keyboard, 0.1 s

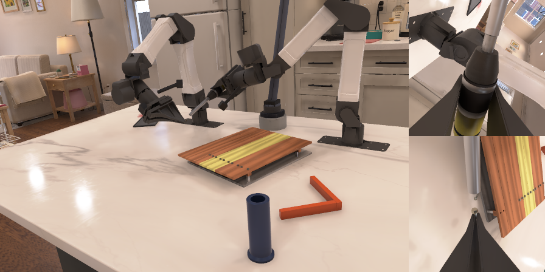R -104 311 1093, 60 66 -45, 40 -74 -55, 2. L 15 252 1208, -59 26 76, -45 -89 -4, 31. Camera 411, -3 32 95, 100 10 0

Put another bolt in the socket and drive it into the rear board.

R> d1 r1 w1 x2 L> x5
